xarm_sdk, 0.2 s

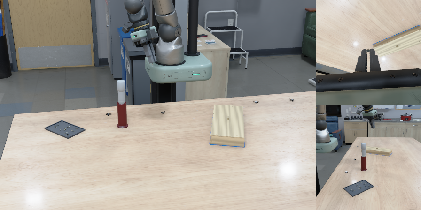R 527 -181 309, 26 26 -93, -71 71 0, 6. Base. Camera 2038 -454 771, -90 18 -39, 19 98 0
arm.set_servo_cartesian([526.6, -180.8, 308.7, -179.9, 21.5, -135.1])
arm.set_gripper_position(46)
base.move(0.0, 0.0, 0.0)

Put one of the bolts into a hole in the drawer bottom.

arm.set_servo_cartesian([540.9, -132.3, 310.5, -179.8, 17.5, -131.3])
arm.set_gripper_position(0)
